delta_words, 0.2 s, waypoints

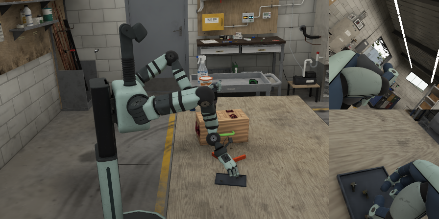R 296 866 1393, 27 96 10, 34 0 -94, 3, tips 15 28 90, 15 51 91, 5 36 62, -8 34 56. L 304 525 1788, 88 -30 -37, -31 24 -92, 0, tips 33 -54 86, 17 -30 64, 5 -28 61, -7 -26 56. Base. Camera 892, -2 34 94, 100 5 0

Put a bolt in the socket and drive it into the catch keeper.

R down 1 open 1t500500500i500500500m500500500r500500500 L right 1 down 6 near 1t496490494i500493479m500489484r501489485 B500500500
